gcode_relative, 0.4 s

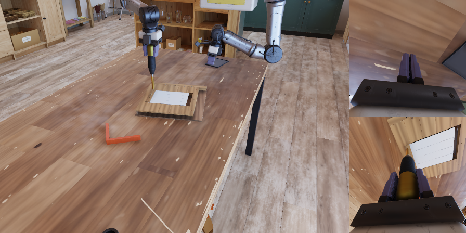R 555 -230 230, -1 1 -100, -6 100 1, 36. L 163 -41 81, 2 -15 -99, -99 -13 0, 2. Base. Camera 1708 355 650, -80 -32 -51, -37 93 0

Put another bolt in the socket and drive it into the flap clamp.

T1 G91 G1 X-0.3 Y0.4 Z-1.4 A0.0 B0.0 C0.0 S0.3
T2 G91 G1 X5.8 Y-4.9 Z2.9 A0.6 B-1.3 C-2.5 S3.0
